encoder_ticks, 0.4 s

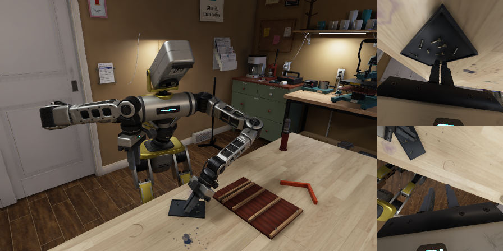R joints 110 56 -91 114 -73 100 9, 384 -225 255, 0 0 -100, 77 -64 0, 27. L joints 74 29 -100 98 -93 36 -21, 425 -38 26, 6 -64 -77, 100 10 0, 6. Torso joints 354. Base. Camera 1121 -346 679, -85 38 -36, 41 91 0
3299,2684,1014,3342,1212,3183,2146,27,2889,2383,907,3158,990,2456,1805,6,354,0,0,2048

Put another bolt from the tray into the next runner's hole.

3299,2684,1014,3342,1212,3183,2146,27,2944,2448,906,3229,957,2493,1750,0,354,0,0,2048
